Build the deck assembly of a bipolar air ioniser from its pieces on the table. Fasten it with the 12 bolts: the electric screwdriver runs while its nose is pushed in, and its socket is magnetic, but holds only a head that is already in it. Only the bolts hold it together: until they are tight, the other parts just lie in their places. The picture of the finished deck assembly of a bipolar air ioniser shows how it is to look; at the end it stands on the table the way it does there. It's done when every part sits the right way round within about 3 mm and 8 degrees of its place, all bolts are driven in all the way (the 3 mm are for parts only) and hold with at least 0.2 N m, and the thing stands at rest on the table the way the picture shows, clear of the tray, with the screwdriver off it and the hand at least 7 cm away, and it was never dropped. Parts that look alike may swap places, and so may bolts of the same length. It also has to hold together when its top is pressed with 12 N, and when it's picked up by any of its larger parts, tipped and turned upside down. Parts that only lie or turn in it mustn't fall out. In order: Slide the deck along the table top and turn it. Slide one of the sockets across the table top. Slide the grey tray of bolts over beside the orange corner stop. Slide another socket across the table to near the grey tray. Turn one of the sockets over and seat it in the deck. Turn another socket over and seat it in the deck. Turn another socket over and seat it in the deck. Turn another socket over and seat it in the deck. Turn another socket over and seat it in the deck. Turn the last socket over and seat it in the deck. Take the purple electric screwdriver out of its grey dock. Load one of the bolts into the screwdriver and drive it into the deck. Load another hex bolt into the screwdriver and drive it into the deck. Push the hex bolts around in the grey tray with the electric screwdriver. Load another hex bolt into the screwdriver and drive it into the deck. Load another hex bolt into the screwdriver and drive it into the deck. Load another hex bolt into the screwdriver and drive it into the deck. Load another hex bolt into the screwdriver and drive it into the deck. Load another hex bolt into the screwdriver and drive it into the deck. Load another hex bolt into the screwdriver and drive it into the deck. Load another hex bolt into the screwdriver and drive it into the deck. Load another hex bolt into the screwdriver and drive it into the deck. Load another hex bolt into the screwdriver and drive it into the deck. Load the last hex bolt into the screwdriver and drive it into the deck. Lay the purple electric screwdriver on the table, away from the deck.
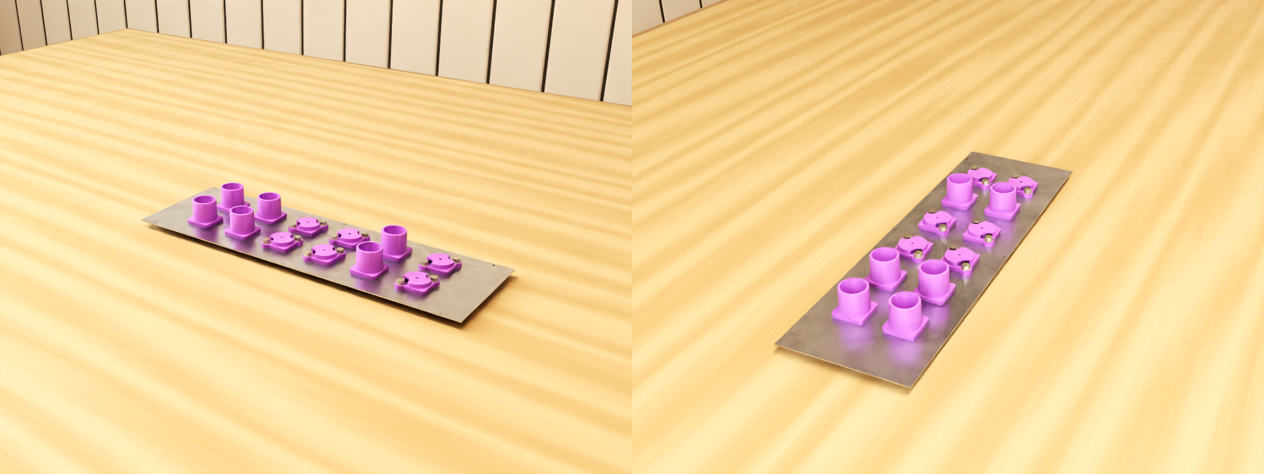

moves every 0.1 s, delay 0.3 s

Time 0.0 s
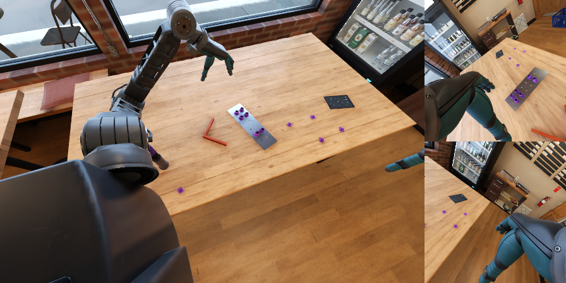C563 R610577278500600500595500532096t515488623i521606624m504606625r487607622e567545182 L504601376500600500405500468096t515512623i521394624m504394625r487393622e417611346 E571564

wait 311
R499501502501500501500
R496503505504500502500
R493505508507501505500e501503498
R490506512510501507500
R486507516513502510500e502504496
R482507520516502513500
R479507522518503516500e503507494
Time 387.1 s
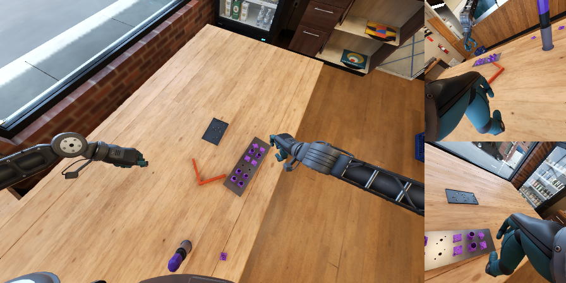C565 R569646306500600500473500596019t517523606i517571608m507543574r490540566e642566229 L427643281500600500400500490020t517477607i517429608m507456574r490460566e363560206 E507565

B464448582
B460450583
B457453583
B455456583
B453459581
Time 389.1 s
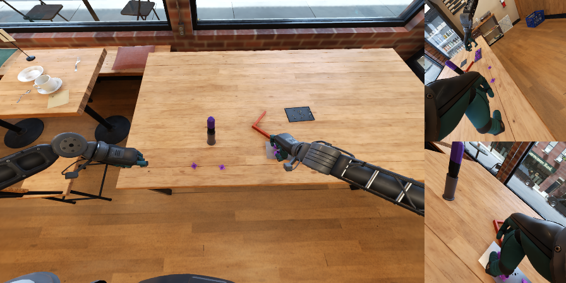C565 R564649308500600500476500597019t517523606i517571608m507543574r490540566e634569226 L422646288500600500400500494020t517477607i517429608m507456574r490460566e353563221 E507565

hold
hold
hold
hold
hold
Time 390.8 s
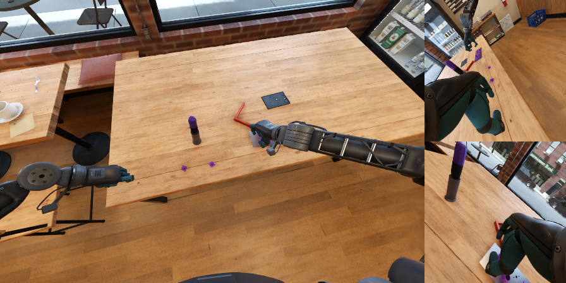C565 R549647320500600500457500590019t517523606i517571608m507543574r490540566e633567254 L413645272500600500404500473020t517477607i517429608m507456574r490460566e360561192 E490566

hold
hold
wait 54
L508502506500503500500
L521505516500507500500
L531508525500511500500
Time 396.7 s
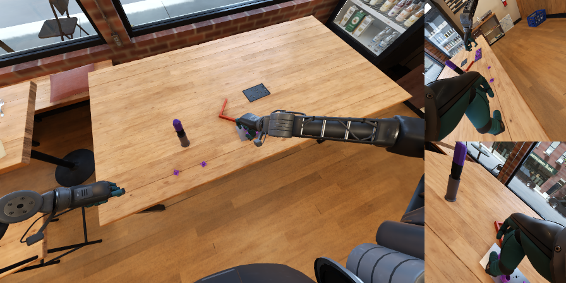C566 R538647326500600500443500582019t517523606i517571608m507543574r490540566e632567275 L412644257500600500409500458020t517477607i517429608m507456574r490460566e372561169 E485566

L535508529500512500500
L536510530500513500500
L536512529500513500500
L537514529500512500500
L536515529501512500500
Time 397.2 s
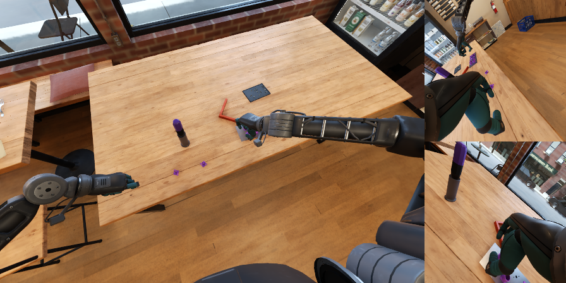C566 R538647326500600500443500582019t517523606i517571608m507543574r490540566e632567275 L425648268500600500403500474020t517477607i517429608m507456574r490460566e371583185 E485566

L535517529501512500500e519531545
L534519528500512500500
L534520528500512500500
L534521528501512500500
L531519525501511500500
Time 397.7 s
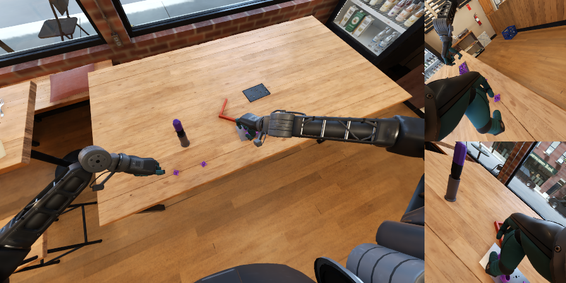C566 R538647326500600500443500582019t517523606i517571608m507543574r490540566e632567275 L444656284500600500400500497020t517477607i517429608m507456574r490460566e380603210 E485566

L525516520500509500500
L515511513500506500500
L506504505
hold
hold
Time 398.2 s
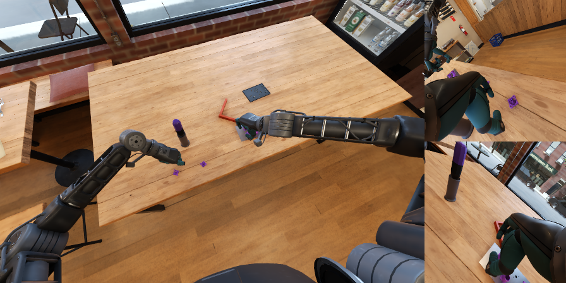C566 R538646326500600500443500582019t517523606i517571608m507543574r490540566e632567275 L460666297501600499401501517020t517477607i517429608m507456574r490460566e394612228 E485566

hold
hold
hold
hold
hold
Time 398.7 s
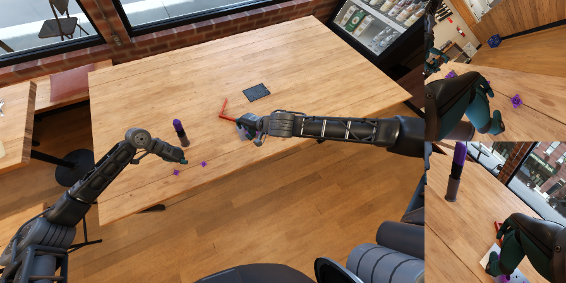C566 R538647326500600500443500582019t517523606i517571608m507543574r490540566e632567275 L461667297500600500402500518020t517477607i517429608m507456574r490460566e394612228 E485566

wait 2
L500501499
L498505490
L497510478500499501500
L497515475
L497518480
L499517490
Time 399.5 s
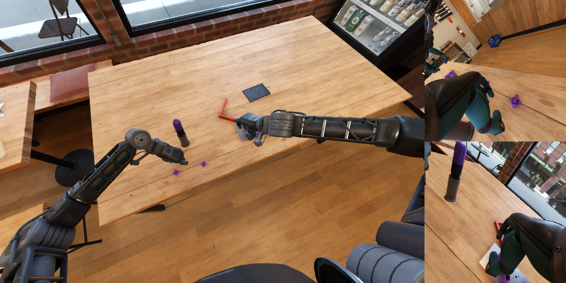C566 R538646327500600500443500582019t517523606i517571608m507543574r490540566e632567275 L461668294500600500402500518020t517477607i517429608m507456574r490460566e392612224 E485566

L499514497
L500509500
hold
hold
hold
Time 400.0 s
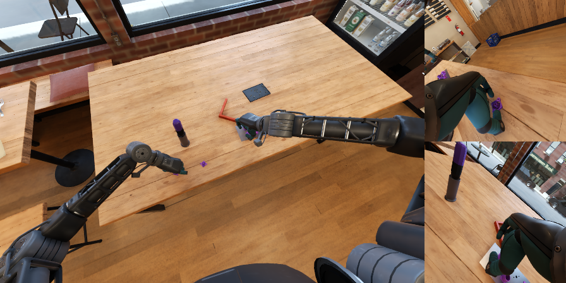C566 R538647326500600500443500582019t517523606i517571608m507543574r490540566e632567275 L460676287500600500401500517020t517477607i517429608m507456574r490460566e391614220 E485566

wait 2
L500501500
hold
L500502500
Lt501490500i501509500
Lt501488500i501512501
Li501511501
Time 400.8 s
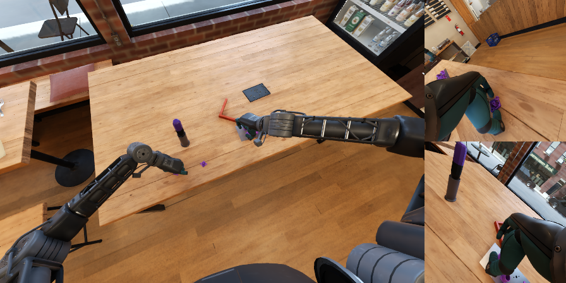C566 R538647326500600500443500582019t517523606i517571608m507543574r490540566e632567275 L460677287500600500401500517020t517477607i517429607m507456574r490460566e391614220 E485566

Lt500499500i500500499
Lt500503498i500501498m500500499r500500499
Lt500501497i501503497m500500497r500500497
hold
Lt500497499i500504499m500500497r500500497
